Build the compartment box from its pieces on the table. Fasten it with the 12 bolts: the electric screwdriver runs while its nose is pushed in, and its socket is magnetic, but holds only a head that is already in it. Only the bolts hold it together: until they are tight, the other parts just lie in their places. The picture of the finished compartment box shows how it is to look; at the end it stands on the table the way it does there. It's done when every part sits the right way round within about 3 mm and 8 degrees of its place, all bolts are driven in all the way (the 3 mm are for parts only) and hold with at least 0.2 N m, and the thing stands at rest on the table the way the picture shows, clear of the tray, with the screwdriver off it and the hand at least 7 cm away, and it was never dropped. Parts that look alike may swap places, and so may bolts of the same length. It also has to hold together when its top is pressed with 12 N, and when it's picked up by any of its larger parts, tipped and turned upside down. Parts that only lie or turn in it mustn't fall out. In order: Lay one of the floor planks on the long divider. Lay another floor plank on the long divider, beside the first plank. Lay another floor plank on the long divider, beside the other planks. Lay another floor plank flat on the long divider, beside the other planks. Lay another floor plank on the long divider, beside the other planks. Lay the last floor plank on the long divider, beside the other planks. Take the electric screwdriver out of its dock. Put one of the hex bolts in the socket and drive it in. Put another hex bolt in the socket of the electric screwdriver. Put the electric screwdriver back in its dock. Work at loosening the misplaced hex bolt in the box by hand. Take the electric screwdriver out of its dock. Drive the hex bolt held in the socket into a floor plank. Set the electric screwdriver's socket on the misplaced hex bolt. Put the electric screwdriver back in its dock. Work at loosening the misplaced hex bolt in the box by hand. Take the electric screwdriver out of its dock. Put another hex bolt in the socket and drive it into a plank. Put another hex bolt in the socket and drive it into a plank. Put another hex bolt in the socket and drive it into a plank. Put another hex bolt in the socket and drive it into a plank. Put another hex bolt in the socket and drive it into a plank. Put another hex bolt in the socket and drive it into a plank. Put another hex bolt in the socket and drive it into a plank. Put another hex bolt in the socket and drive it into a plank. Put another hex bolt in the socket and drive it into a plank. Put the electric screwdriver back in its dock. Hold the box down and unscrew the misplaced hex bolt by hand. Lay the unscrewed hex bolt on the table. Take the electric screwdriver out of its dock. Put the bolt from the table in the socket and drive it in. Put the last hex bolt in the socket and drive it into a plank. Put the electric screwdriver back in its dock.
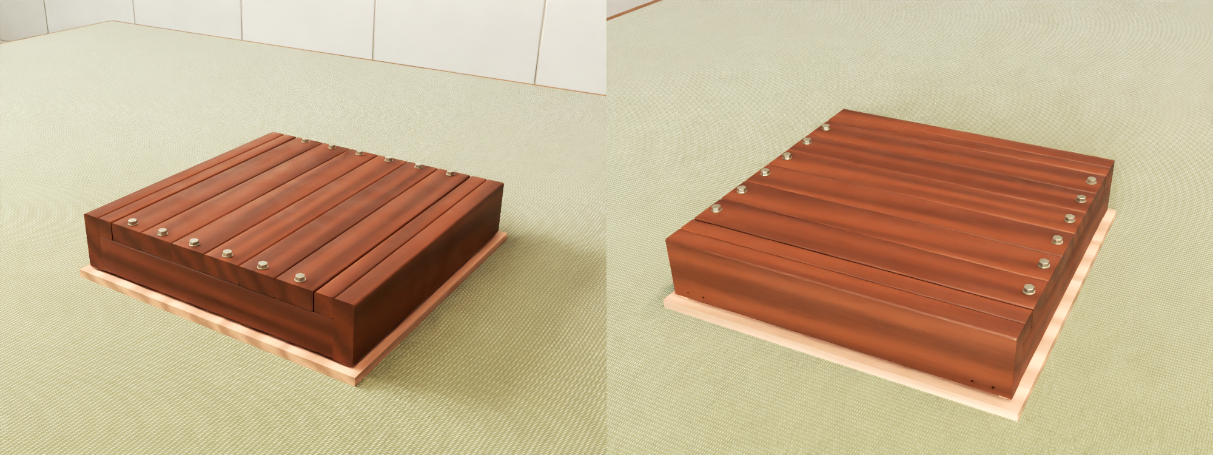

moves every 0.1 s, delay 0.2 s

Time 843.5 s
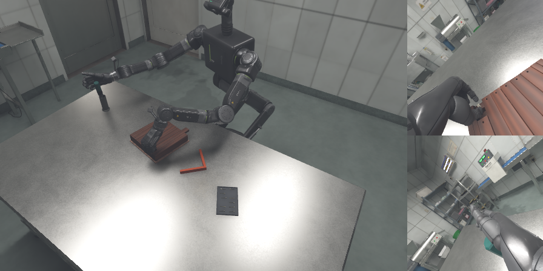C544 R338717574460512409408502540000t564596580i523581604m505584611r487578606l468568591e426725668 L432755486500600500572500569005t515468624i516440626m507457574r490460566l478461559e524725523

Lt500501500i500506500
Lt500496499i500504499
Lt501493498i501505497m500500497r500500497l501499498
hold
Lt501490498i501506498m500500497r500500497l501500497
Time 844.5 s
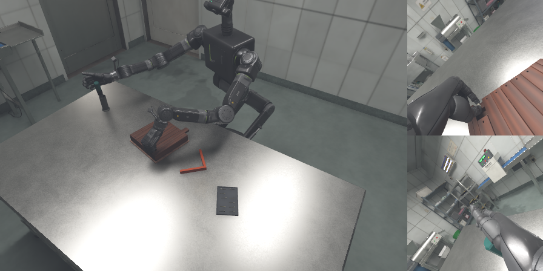C544 R338717574460512409408502540000t564596580i523581604m505584611r487578606l468568591e426725668 L432755486500600500572500569000t514464625i516446626m507457569r490460561l479461556e524725523

hold
Lr500499499l500500499
Lt502492498
hold
hold
hold
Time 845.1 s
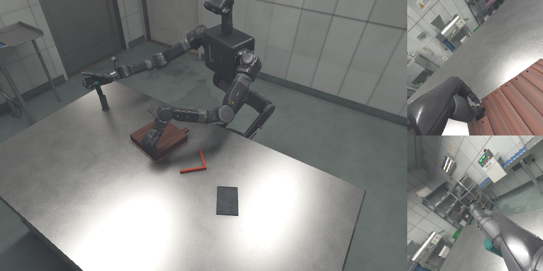C544 R338717574460512409408502540000t564596580i523581604m505584611r487578606l468568591e426725668 L432755486500600500572500569000t514464625i516447626m507456567r490458559l479459554e524725523

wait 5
Li501506498
hold
hold
hold
Lt503491497
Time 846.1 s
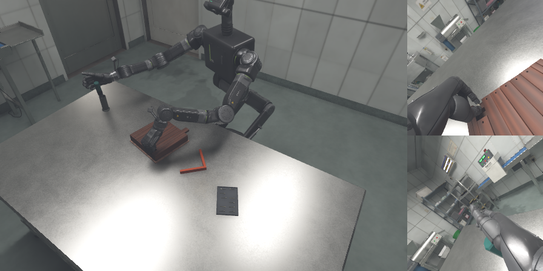C544 R338717574460512409408502540000t564596580i523581604m505584611r487578606l468568591e426725668 L432755486500600500572500569000t514464625i516447626m507456567r490458559l479460553e524725523

hold
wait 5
Lt501492498
hold
hold
hold
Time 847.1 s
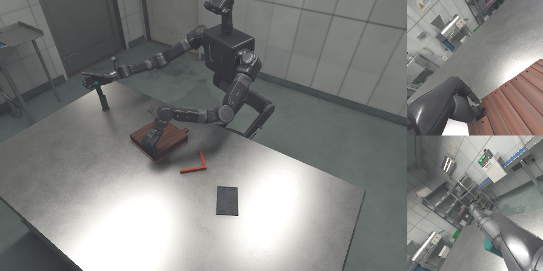C544 R338717574460512409408502540000t564596580i523581604m505584611r487578606l468568591e426725668 L432755486500600500572500569000t516464625i516446626m507456567r490458559l479460553e524725523

hold
hold
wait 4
Lt500493498i501505499
Lt500498500i500502500
Lt500501500i500499500
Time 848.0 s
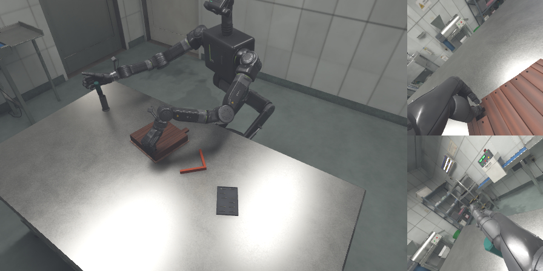C544 R338717574460512409408502540000t564596580i523581604m505584611r487578606l468568591e426725668 L432755486500600500572500569000t515464625i516447626m507456567r490458559l479460553e524725523

Lt501501500
Lt501502499i500495500
Lt501502500i500496500
Lt500503500i498491500
Li498490500
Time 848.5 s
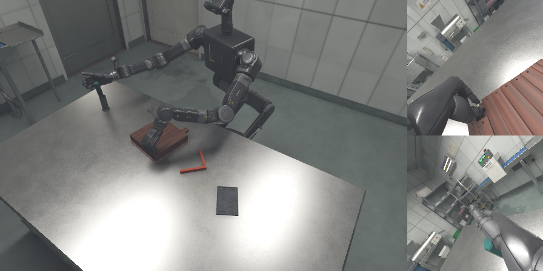C544 R337717574460512409408502540000t564596580i523581604m505584611r487578606l468568591e426725668 L432755486500600500572500569000t515467625i517447626m507456567r490458559l479460553e524725523

Lt500499500i499493499m500500502r500500501l500500501
Li500499499m500501503r500501504
Li500502499m500501505r500501505l500501502
L501499501i500502500r500501505
L501499502t499499499r500500502l500500502
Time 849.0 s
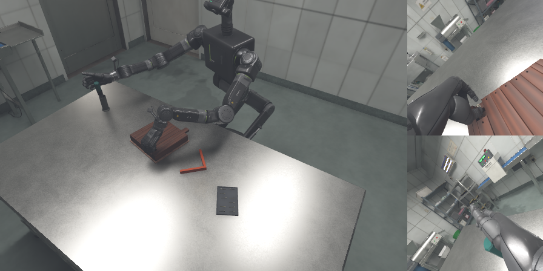C544 R338717574460512409408502540000t564596580i523581604m505584611r487578606l468568591e426725668 L432755486500600500572500569006t515468625i515438626m507456569r490459560l479460554e524725523

Lm499500502r500500502l500500502
Lt500499500
Lm500500502l500500502
hold
hold
Ll501501501
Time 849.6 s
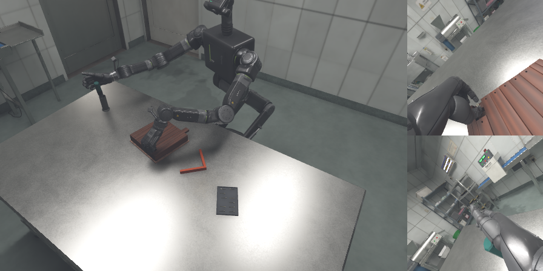C544 R338717574460512409408502540000t564596580i523581604m505584611r487578606l468568591e426725668 L432755486500600500572500569003t515466625i515440626m506457574r490460566l478460558e524725524

hold
hold
hold
hold
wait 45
Lt500497500i501504500
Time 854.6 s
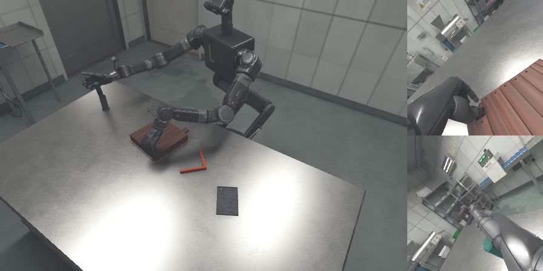C544 R338717574460512409408502540000t564596580i523581604m505584611r487578606l468568591e426725668 L432755486500600500572500569003t515466625i515440626m507457574r490460566l479461559e524725524

Lt500494500i501506500
Li501506500
Lt500499499i501506499
Lt500494498m500500499
Lt501491497i501507497m500500497r500500497l500499498
Ll500500497
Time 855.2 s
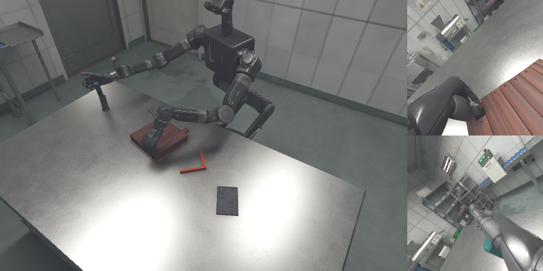C544 R338717574460512409408502540000t564596580i523581604m505584611r487578606l468568591e426725668 L432755487500600500572500569000t515464625i517445626m507457574r490460566l479461559e524725524

Lt501490497i501507497m500500497r500500497
Lm500500497r500500497l500500498
Lm500500497l501499498
Lm500500497r499500497l501499498
Lm500500497r499500497l500499498
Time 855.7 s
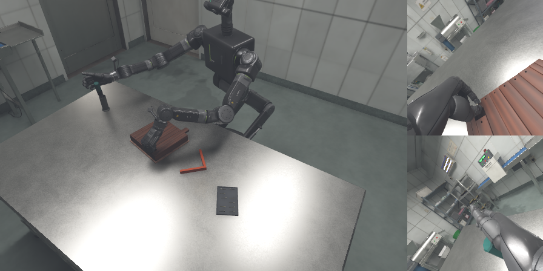C544 R337717574460512409408502540000t564596580i523581604m505584611r487578606l468568591e426725668 L432755487500600500572500569000t516463625i517446625m507457570r491460562l479461556e524725524

Lm500500497
Lm500499498r500499498l500499498
Lm500499498
Lr500499499
Lr500499499
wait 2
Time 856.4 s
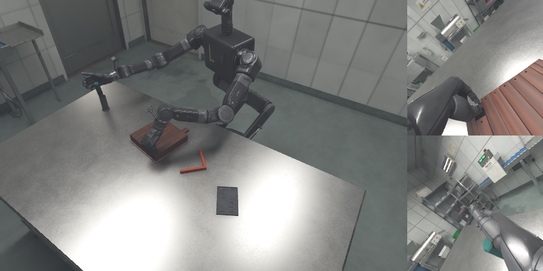C544 R337717574460512409408502540000t564596580i523581604m505584611r487578606l468568591e426725668 L432755487500600500572500569000t516463625i517446625m507456565r490458557l479459552e524725524

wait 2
Lt500491497
hold
Lt501492498i501508498
Lt500499499i500501499m500500501r500500501l500500501
Lt500505500i501495500m500500503r500501502l500500502
Lt498504500i502496500r500501503l500501502
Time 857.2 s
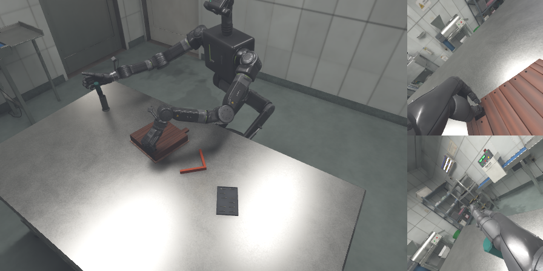C544 R337717574460512409408502540000t564596580i523581604m505584611r487578606l468568591e426725668 L432755487500600500572500569000t516463625i517446625m507456564r490458557l479459552e524725524

Lt495502500i505498500m500500503l501501502
Lt492498500i507502500r500500502
Lt492495500i507504500m500500502l500500502
Lt496494500i504505500r500500502
Lt501493500i499506499m500500501l500500501
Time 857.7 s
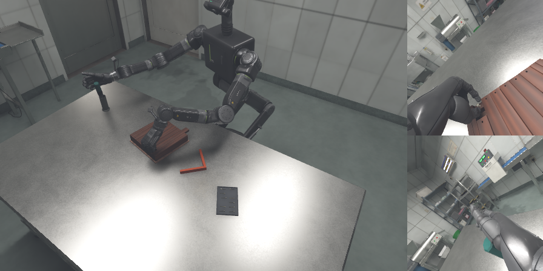C544 R338717574461512409408502540000t564596580i523581604m505584611r487578606l468568591e426725668 L432755486500600500572500569001t509466625i523444625m507456569r490459561l479460555e524725523

Lt506492499i496508498m500500501
Lt507492498i495509497m500500501
Lt508495499i497506498l500500501
Li498504499m500500501r500500501
Li498503498
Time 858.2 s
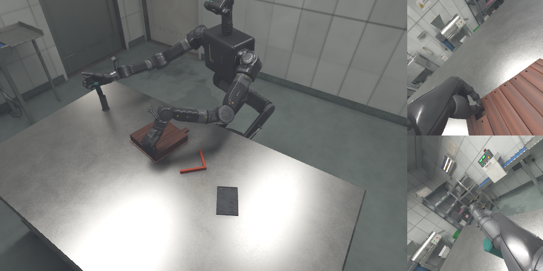C544 R338717574461512409408502540000t564596580i523581604m505584611r487578606l468568591e426725668 L432755487500600500572500569000t509461625i522450625m507456570r490459562l479460556e524725524

Lt507493498
Li498504497
Lt505492497i498504498
Li498504499
hold
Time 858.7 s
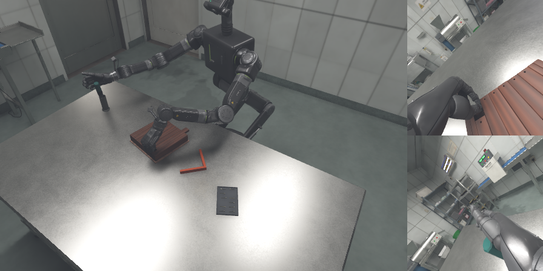C544 R337717574460512409408502540000t564596580i523581604m505584611r487578606l468568591e426725668 L432755487500600500572500569000t517461625i520451624m507456571r490459563l479460557e524725524

Lt501494498
Lt499505500i499494501
Lt499508500i498491501
Lt498508501i498491501
Lt495504500i502496500
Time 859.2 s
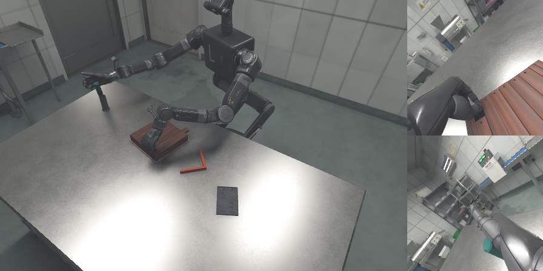C544 R337717574460512409408502540000t564596580i523581604m505584611r487578606l468568591e426725668 L431755487500600500572500569000t518461624i517448625m507456571r490459563l479460557e524725524

Lt492500500i507500500
Lt490496500i509503500
Lt493494500i507505500
Lt498494500i502506500
Lt504493499i497508498
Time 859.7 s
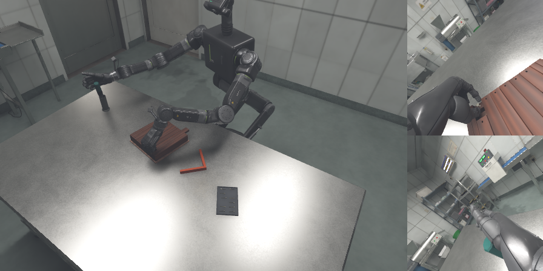C544 R338717574461512409408502540000t564596580i523581604m505584611r487578606l468568591e426725668 L432755486500600500572500569000t508465625i524444625m507456571r490459563l479460557e524725523

Lt506491499i495509498
Lt507494499i496506498
Li498504499
Li499503499
hold
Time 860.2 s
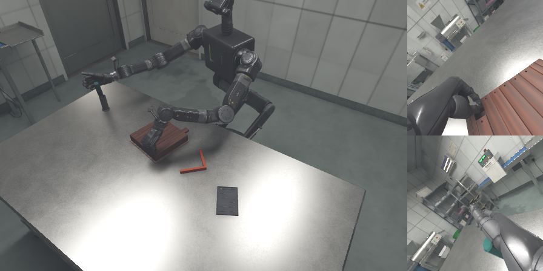C544 R338717574460512409408502540000t564596580i523581604m505584611r487578606l468568591e426725668 L432755487500600500572500569000t510462625i522450625m507456571r490459563l479460557e524725524

hold
hold
hold
Lt503493498
hold
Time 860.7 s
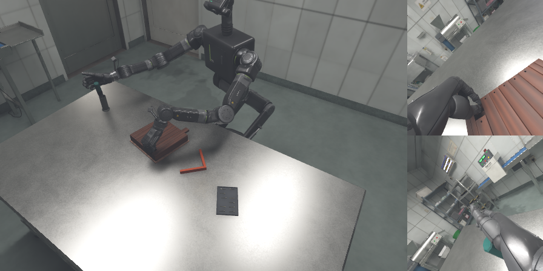C544 R338717574460512409408502540000t564596580i523581604m505584611r487578606l468568591e426725668 L432755487500600500572500569000t513462626i521450625m507456571r490459563l479460557e524725524

Lt501492498i500504498
Lt496496499i501500499
Lt492500499i503496500
Lt493501499i504494501
Lt498502499i502493501
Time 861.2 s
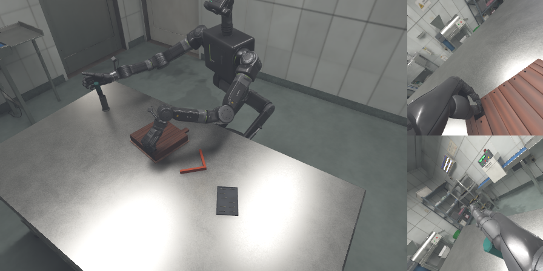C544 R338717574460512409408502540000t564596580i523581604m505584611r487578606l468568591e426725668 L432755487500600500572500569000t512463626i522451624m507456571r490459563l479460557e524725524

Lt503504500i498494501
Lt506504500i494494501
Lt506503500i493496500
Lt499499500i501501500
Lt500499500i499499500m500501502r500501502l500501502
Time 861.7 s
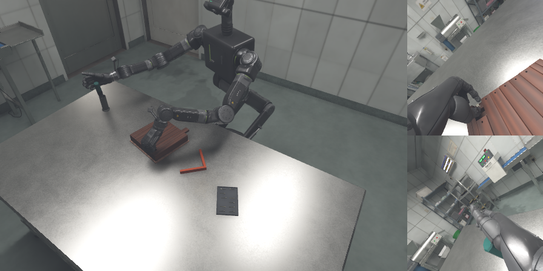C544 R338717574461512409408502540000t564596580i523581604m505584611r487578606l468568591e426725668 L432755486500600500572500569003t512466625i520442625m507456571r490459563l479460557e524725524

Lt502500499i498498500m500501503r500501503l500501503
Ll500501502
Lt502501500i498499500
Li498500500
hold
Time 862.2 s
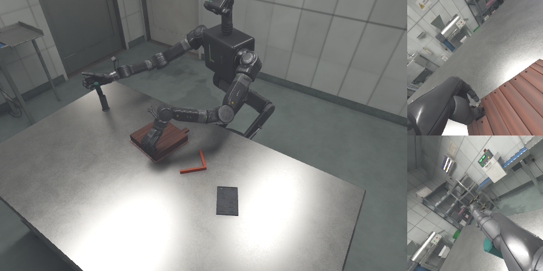C544 R338717574460512409408502540000t564596580i523581604m505584611r487578606l468568591e426725668 L432755486500600500572500569004t515467624i517440625m507457574r490460566l479461560e524725524

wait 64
Lt500494500i500505500
hold
Lt500494500i501505500
Lt500500499i501505500
Lt500496498i500502499
Lt501491497i501506497m500500499r500499498l500500499
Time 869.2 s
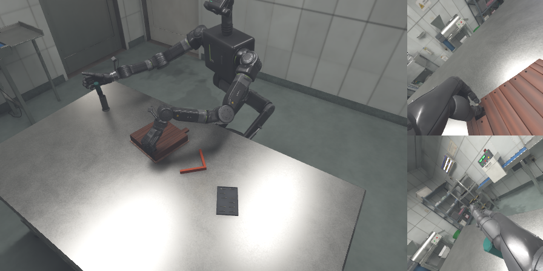C544 R338717574460512409408502540000t564596580i523581604m505584611r487578606l468568591e426725668 L432755487500600500572500569000t515464625i516444626m507457574r490460566l479461560e524725524

Lt501489497i501506497m500500497r500500497l501500497
Lr500500497
Lt500491498m500500497r500500497l501500497
Li501506498m500500497r500500497
Lm500500497r500500497l500500498
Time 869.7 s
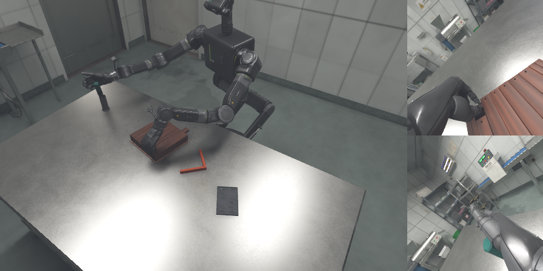C544 R338717574460512409408502540000t564596580i523581604m505584611r487578606l468568591e426725668 L432755487500600500572500569000t515462624i516446625m507457571r490460563l479461557e524725524

Lm500500497r500500497l500500498
Lm500500497l500499498
Lm500500497r500499498
Lm500499498l500499499
Lm500499498l500499499
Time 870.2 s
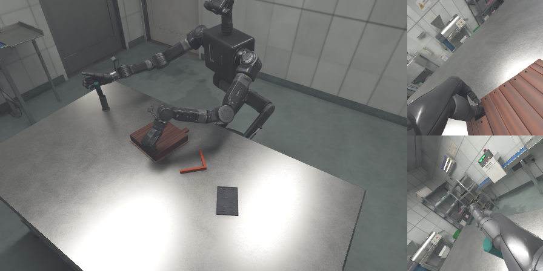C544 R337717574460512409408502540000t564596580i523581604m505584611r487578606l468568591e426725668 L432755487500600500572500569000t515463625i517446625m507456567r490460559l479460553e524725524

Lr499499499
hold
Lr500499499
hold
hold
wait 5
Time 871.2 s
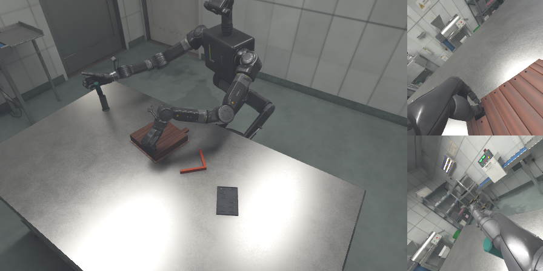C544 R337717574460512409408502540000t564596580i523581604m505584611r487578606l468568591e426725668 L432755487500600500572500569000t515463625i517446625m507455564r490458557l479459552e524725524

Lt501494498i501505498m500500501r500500501l500500501
Lt500503500i500497500m500500502r500500502
Lt499505500i501495500m500500503r500501502l500501502
Lt496503500i503496500r500501502l501501502
Lt493500500i506500500m500500502r500500502l501500502
Lt492496500i508503500m500500502r500500502
Lt493495500i506505500l500500502
